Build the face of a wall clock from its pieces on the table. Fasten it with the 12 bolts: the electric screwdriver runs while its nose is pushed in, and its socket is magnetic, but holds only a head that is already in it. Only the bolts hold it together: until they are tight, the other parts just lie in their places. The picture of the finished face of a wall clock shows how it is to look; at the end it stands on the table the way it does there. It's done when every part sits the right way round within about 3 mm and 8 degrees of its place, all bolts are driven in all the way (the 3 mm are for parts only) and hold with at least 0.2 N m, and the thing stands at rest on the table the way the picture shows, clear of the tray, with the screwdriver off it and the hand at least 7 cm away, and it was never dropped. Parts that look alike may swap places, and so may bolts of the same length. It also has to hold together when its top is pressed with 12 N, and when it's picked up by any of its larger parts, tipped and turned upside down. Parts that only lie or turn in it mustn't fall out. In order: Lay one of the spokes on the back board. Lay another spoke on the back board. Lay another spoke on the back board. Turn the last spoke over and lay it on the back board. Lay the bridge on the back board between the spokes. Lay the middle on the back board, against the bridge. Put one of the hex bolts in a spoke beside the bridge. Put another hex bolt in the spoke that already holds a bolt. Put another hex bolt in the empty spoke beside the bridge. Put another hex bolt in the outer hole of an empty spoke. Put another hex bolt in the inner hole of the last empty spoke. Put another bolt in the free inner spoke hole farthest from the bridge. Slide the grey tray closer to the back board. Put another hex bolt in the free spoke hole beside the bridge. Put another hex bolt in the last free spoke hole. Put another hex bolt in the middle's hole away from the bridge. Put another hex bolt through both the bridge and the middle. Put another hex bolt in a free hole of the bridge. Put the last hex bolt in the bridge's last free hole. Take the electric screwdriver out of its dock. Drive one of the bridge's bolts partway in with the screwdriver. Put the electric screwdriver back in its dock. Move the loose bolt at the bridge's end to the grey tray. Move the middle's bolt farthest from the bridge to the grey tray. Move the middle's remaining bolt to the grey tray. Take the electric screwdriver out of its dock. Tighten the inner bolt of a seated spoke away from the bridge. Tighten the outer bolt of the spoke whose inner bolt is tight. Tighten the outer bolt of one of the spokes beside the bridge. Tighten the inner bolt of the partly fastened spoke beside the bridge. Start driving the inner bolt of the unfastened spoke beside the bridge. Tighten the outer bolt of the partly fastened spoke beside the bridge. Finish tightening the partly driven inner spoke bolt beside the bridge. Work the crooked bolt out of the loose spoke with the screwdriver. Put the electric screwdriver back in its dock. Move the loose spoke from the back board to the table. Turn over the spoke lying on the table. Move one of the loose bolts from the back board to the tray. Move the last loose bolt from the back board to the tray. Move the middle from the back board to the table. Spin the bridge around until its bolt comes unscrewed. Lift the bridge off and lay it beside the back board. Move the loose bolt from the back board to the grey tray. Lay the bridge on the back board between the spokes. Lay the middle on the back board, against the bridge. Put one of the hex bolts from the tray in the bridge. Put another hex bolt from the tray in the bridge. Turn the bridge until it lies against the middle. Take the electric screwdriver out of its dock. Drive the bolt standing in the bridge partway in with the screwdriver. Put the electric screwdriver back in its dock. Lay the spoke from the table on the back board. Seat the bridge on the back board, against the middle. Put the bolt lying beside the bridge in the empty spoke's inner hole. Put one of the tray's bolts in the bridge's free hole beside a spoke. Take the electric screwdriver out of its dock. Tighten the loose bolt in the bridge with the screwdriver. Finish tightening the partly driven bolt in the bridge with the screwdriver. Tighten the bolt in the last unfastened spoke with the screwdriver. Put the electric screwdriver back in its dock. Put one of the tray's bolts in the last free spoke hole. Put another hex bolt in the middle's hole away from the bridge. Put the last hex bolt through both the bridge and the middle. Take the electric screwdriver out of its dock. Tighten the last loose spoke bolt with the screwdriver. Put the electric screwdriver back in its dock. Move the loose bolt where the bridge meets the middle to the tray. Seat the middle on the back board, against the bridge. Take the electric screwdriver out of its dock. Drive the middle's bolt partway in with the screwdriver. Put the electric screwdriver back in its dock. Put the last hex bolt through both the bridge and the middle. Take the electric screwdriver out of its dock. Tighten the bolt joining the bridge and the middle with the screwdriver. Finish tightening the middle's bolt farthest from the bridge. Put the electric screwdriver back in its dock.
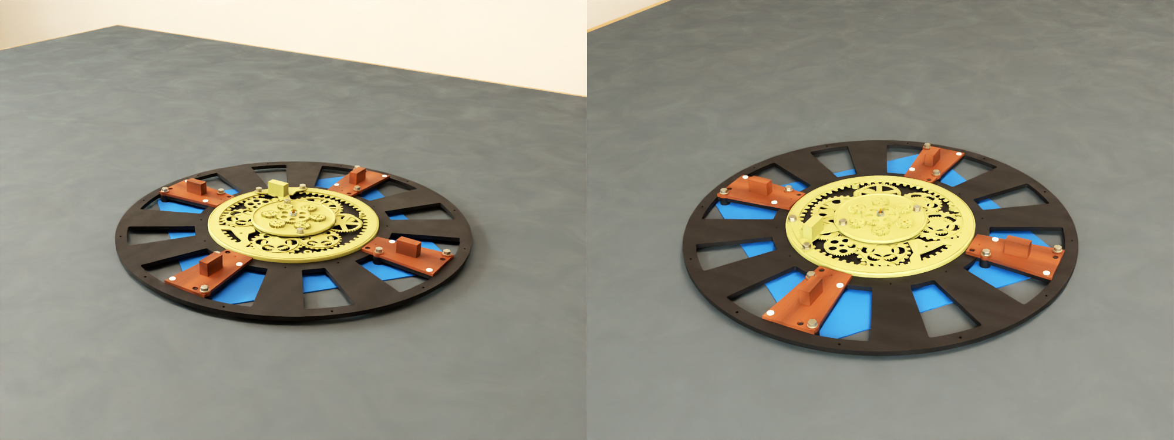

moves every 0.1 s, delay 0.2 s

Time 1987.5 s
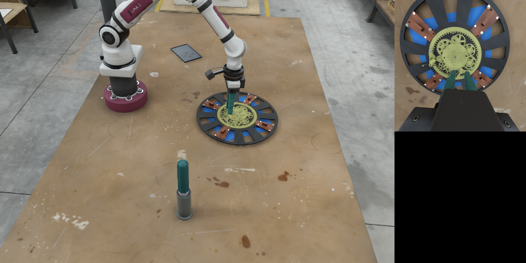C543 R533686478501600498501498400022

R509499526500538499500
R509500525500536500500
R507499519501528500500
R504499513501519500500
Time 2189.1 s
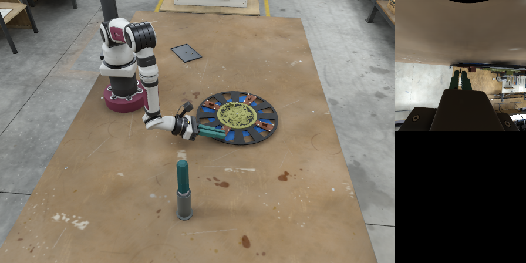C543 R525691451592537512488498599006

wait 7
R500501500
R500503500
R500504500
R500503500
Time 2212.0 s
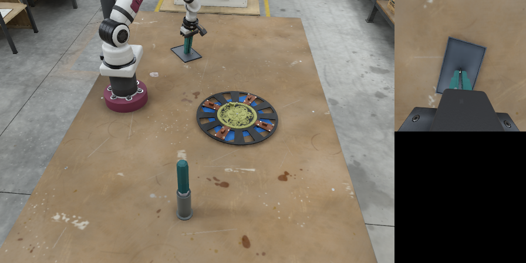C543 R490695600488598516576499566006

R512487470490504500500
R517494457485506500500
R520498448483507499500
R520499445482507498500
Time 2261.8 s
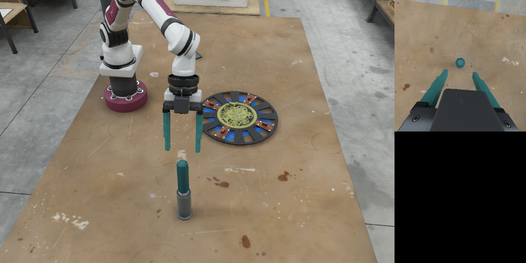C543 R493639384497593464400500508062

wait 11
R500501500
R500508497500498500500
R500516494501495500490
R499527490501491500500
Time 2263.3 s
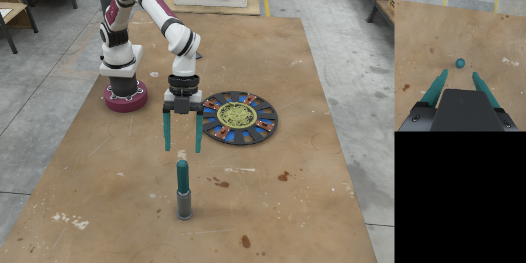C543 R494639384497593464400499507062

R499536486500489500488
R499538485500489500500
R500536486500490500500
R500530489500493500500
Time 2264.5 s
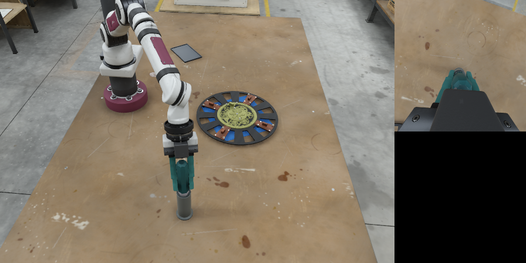C543 R494664374504594465401499486028

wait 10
R499499500
R499496500
R499488501
R499478501
R500467501
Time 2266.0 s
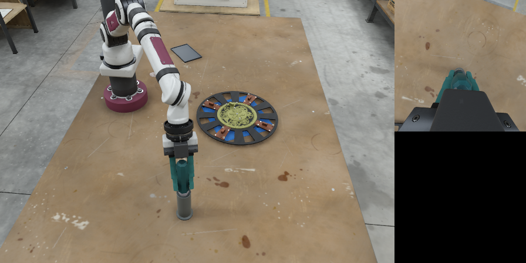C543 R494664374505594465401500486028

R501460501
R502456500
R502457499
R501462498
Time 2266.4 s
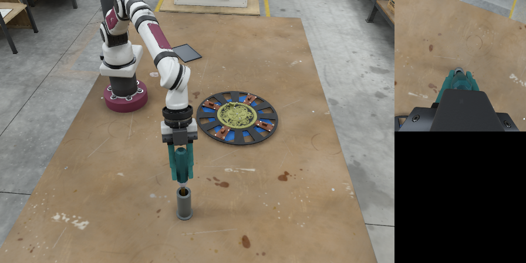C543 R493654374504594465401500486028

R500473499
R500484499
R500493500
hold
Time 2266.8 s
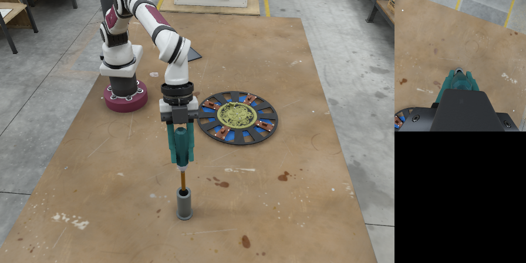C543 R494637374504594465401499486028

hold
hold
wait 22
R501499502500499500500
R505500507500495500500
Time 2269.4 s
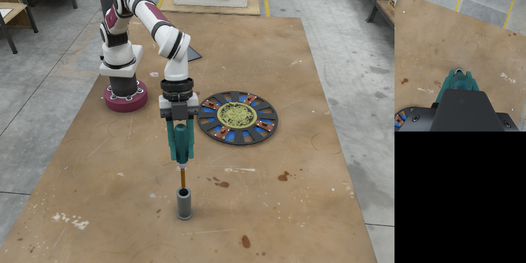C543 R494635374504594465401499486028

R510502515500489500500
R517503528501481500500
R523504538501475500500
R526506544501471501500
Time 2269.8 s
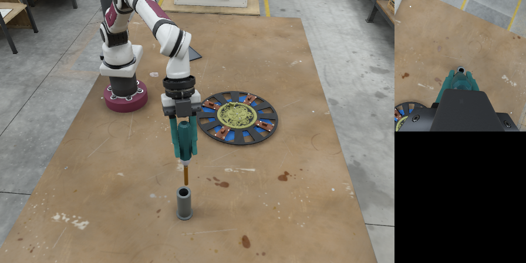C543 R496636377507593465402499479028

R528507547501469501500
R528507547501469500500
R527508547501468500500
R527507547501468500500
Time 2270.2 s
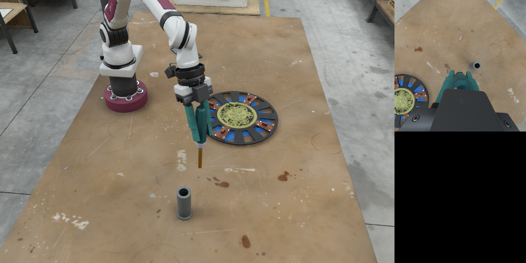C543 R508639397521594471422498438028

R527506547501467500500
R526507547501467500500
R525509547501467500500
R525510548501466500500
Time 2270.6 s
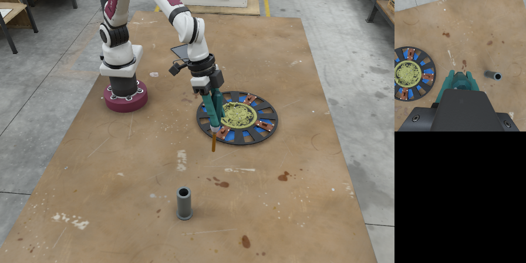C543 R519642416531594484458498409028

R524511549501465500500
R523510549501465500500
R521510548501466500500
R521511548501466500500
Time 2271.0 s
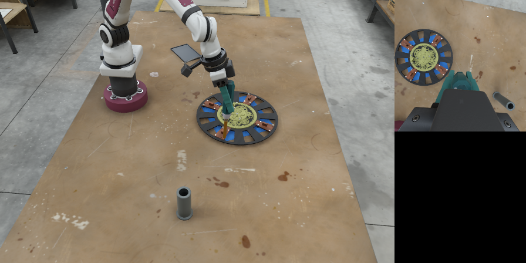C543 R529647436534594500505498400028

R521512548501465500500
R520512549501465500500
R518512549501466499500
R518512547501467499500
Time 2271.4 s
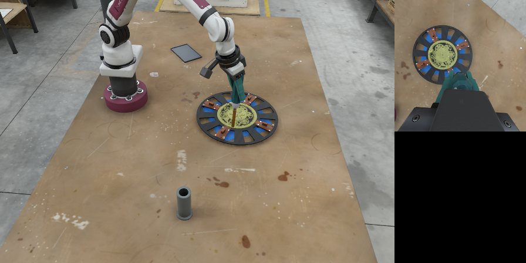C543 R537651454530594515547499412028

R517510542501469500500
R513507532501476500500
R508505521501485499500
R503502510501493499500
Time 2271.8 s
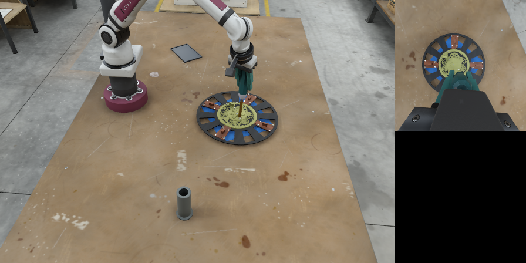C543 R545657475518594529584500446028

hold
R500499500
hold
hold
hold
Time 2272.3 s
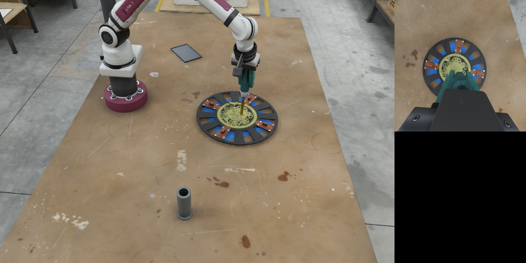C543 R546658479516594531589499455028

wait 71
R499500498
R498501496
R497502495
R497503496
R498503497
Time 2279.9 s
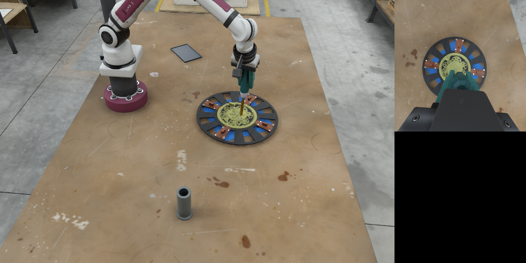C543 R545658478516594531589499454028

R499503498
hold
hold
hold
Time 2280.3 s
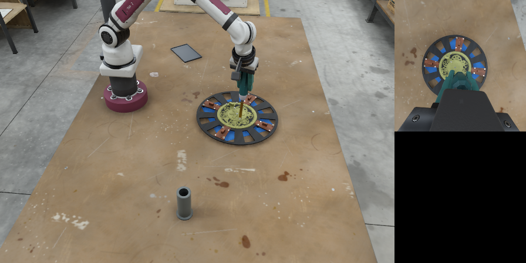C543 R545660477516594531589500455028

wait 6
R499499500
R498499500499499499500
R498499500
hold
hold
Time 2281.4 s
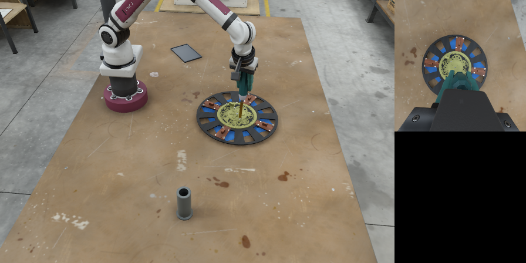C543 R544660477517594531589499455028

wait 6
R501499501
R501499501500501501500
R501500501
hold
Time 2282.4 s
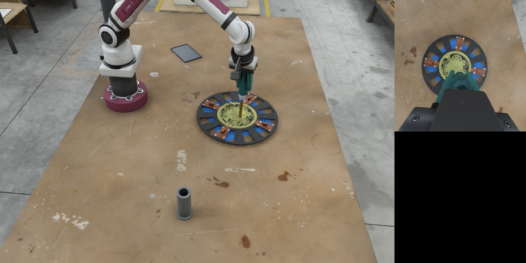C543 R544660477517594530589498455028

hold
R500499500
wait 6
R500501500
R500502500
R500502500
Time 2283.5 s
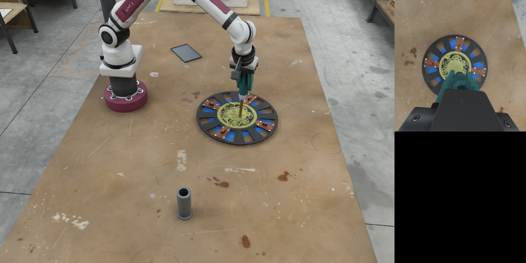C543 R544660477516594530589499455028

R500501500
R500501499
R500502499
R500503499
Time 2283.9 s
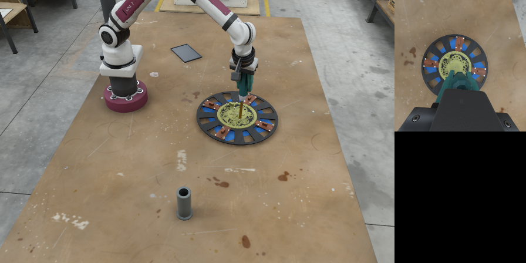C543 R544661477516594530589499455028

hold
R500502501
hold
R500503502
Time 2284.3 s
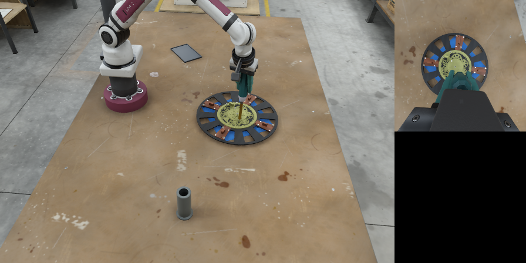C543 R544661476516594529589499455028

R501504501
hold
hold
R500503502
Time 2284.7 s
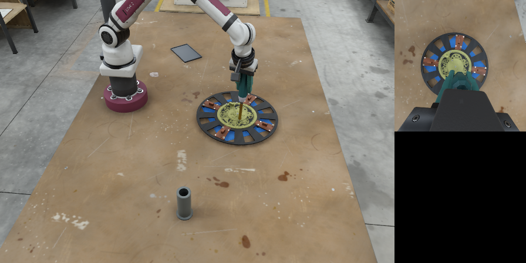C543 R544662476516594529589499455028

hold
hold
hold
R501503501
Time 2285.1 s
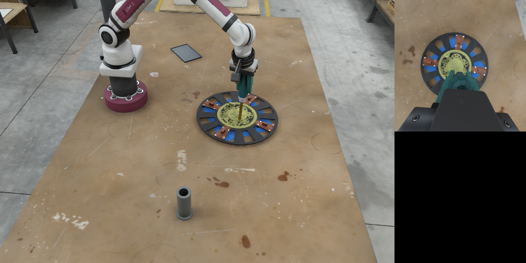C543 R544662476516594529589499455028

hold
R500504502
hold
hold
R501503502
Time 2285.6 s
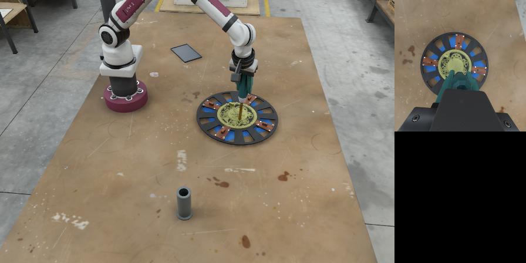C543 R544662476516594529589499455028

hold
hold
hold
hold
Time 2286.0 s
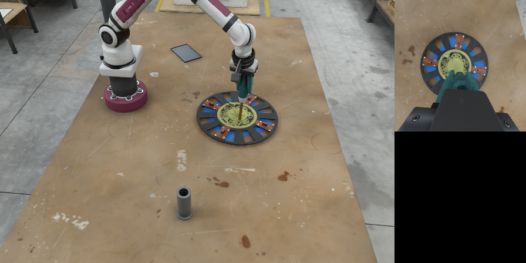C543 R544662476516595529589499455028

hold
hold
R500501502
R500499502
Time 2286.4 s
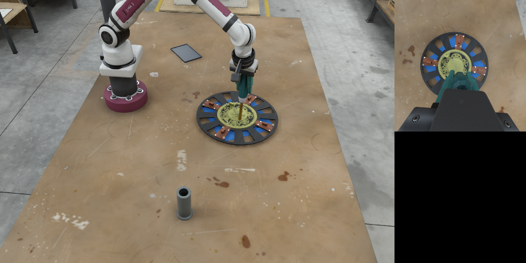C543 R544662476516595529589499455028

R500499502
R501499502
hold
hold
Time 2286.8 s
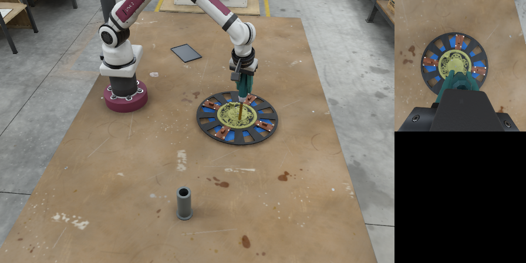C543 R544661476516594529589499455028

hold
hold
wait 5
R500500501
R500498501
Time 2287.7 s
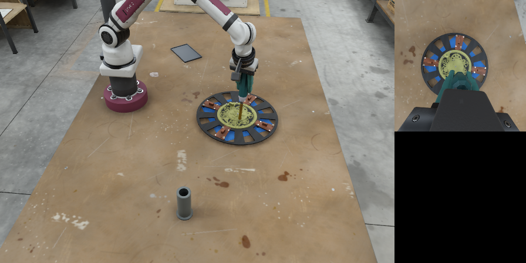C543 R544661476516594529589499455028

R500496501
R500495500
R500494500
R500495500
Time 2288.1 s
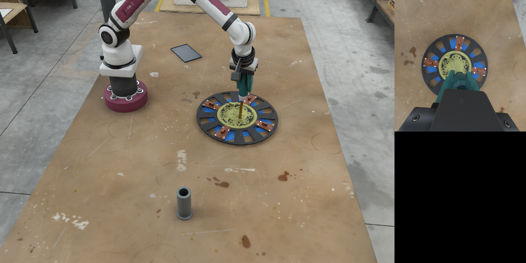C543 R544660477516594530589499455028

hold
hold
hold
hold
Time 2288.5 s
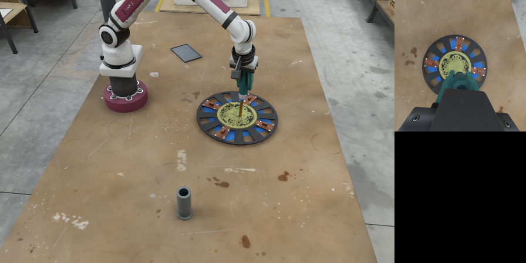C543 R544659477516594530589499455028

hold
hold
hold
hold
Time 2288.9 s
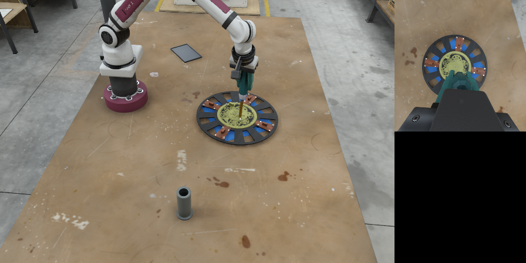C543 R544659477516594530589499455028

hold
hold
hold
hold
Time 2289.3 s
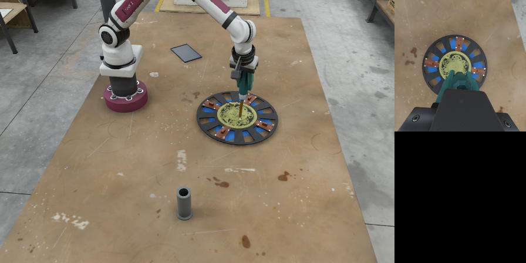C543 R544659477516594530589499455028

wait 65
R500499499
R499497498
R495494494500501500500
R490492486
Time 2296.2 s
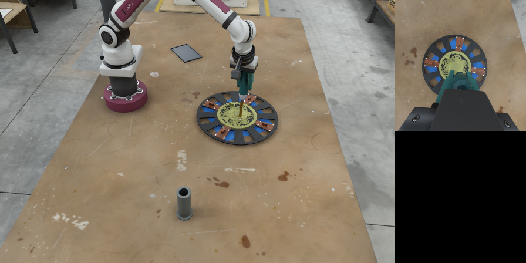C543 R544659477516594530589499455028

R485493478501502500500
R481496471501503500500
R478500468501504500500
R477503468501504500500
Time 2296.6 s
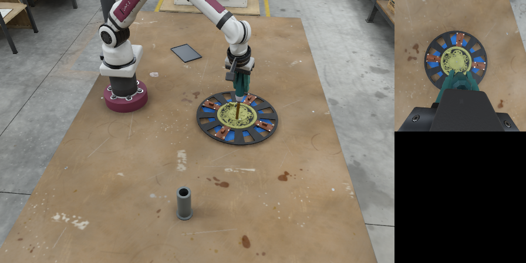C543 R541657471517594531588499453028

R479504473501503500500
R485504480
R491503488500501501500
hold
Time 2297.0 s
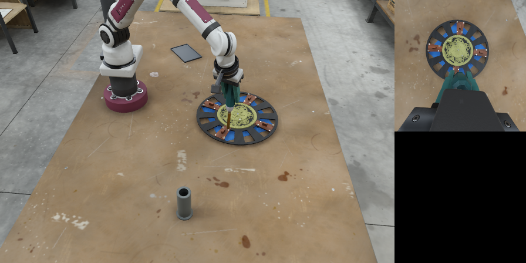C543 R531658457520593532586500448028

R499500499
hold
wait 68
R499500497
R498501494
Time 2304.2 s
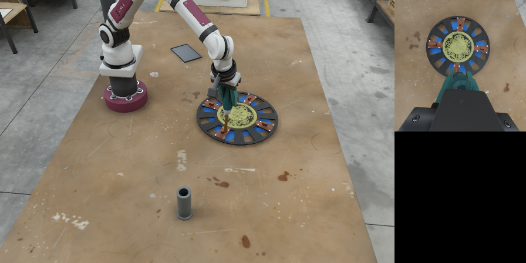C543 R530658455519593532585500448028

R497502492
R497502492
R498503494
R499503496
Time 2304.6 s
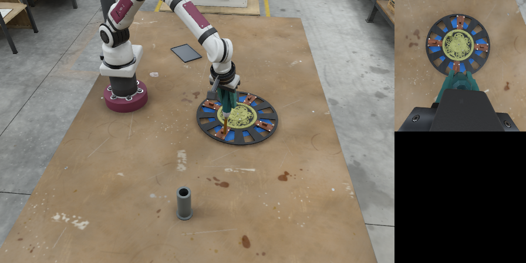C543 R529659453519593532585500448028

hold
hold
hold
hold
hold
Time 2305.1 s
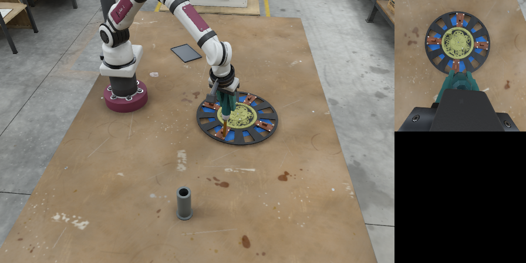C543 R528660451519593532585500448028

hold
hold
hold
R500499499
R500499498501501500500
R500499497
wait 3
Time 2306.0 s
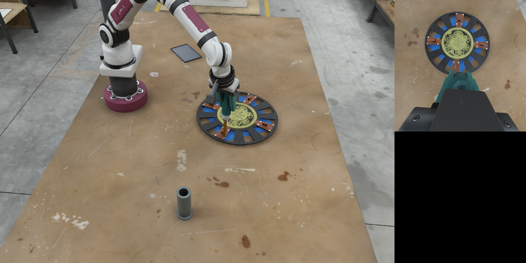C543 R528660451519593532585501447028

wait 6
R500500500500500501500
R501500502
R501499504499499501500
hold
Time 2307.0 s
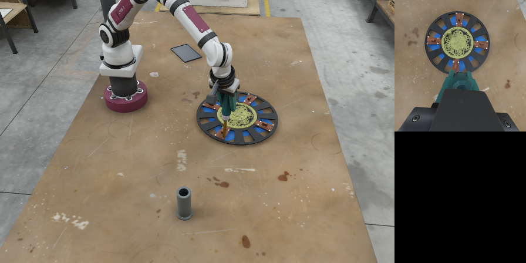C543 R529660451519593532585501447028

hold
hold
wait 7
R500499500499500500500
R499499500499499499500
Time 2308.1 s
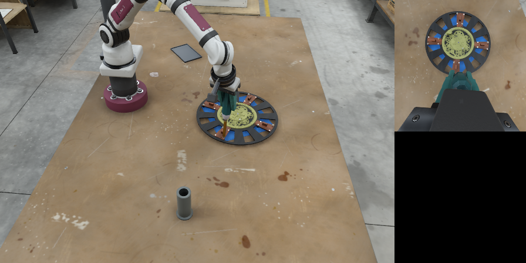C543 R529660452518593532585501448028

hold
hold
hold
hold
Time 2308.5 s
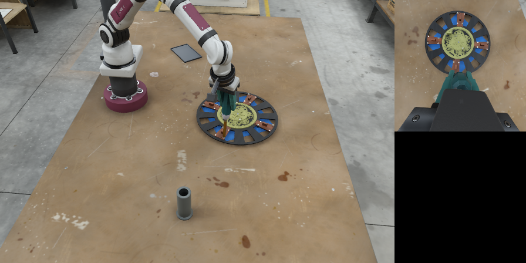C543 R528660452518593531586500448028

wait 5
R500501500
R500502500
R500503500
hold
R500501500
